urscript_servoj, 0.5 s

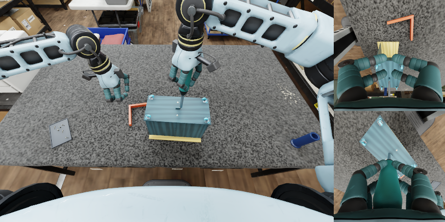R joints 98 27 -83 100 -82 100 120, 437 -57 1109, 1 -1 -100, -70 71 -1, 7, tips 21 -11 128, 19 12 129, -19 8 128, -19 -10 128. L joints 101 54 -103 109 -77 75 48, 453 170 1021, -1 -21 -98, 100 -7 0, 8, tips 19 12 110, 19 -12 110, -19 -12 109, -19 12 109. Torso joints 749. Base. Head 0 58. Camera 123 1 1435, 53 0 -85, 0 -100 0
servoj([1.7072, 0.4709, -1.4422, 1.7466, -1.4272, 1.7433, 2.0873]) # right
rq_move(238) # right
set_thumb([0.021, -0.011, 0.128]) # right
set_index([0.019, 0.012, 0.129]) # right
set_middle([-0.019, 0.008, 0.128]) # right
set_ring([-0.019, -0.010, 0.128]) # right
servoj([1.7672, 0.9484, -1.8007, 1.9024, -1.3475, 1.3066, 0.8408]) # left
rq_move(237) # left
set_thumb([0.019, 0.012, 0.110]) # left
set_index([0.019, -0.012, 0.110]) # left
set_middle([-0.019, -0.012, 0.109]) # left
set_ring([-0.019, 0.012, 0.109]) # left
set_torso([0.749])
set_base([0.000, 0.000, 0.0000])
set_head([0.0011, 1.0132])

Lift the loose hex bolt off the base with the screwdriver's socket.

servoj([1.7081, 0.4703, -1.4416, 1.7459, -1.4257, 1.7450, 2.0878]) # right
rq_move(255) # right
set_thumb([0.019, 0.009, 0.116]) # right
set_index([0.019, -0.020, 0.107]) # right
set_middle([-0.019, -0.020, 0.108]) # right
set_ring([-0.019, 0.018, 0.109]) # right
servoj([1.7674, 0.9489, -1.8008, 1.9035, -1.3478, 1.3064, 0.8414]) # left
set_thumb([0.019, 0.011, 0.109]) # left
set_index([0.019, -0.011, 0.110]) # left
set_base([0.000, 0.000, -0.0002])
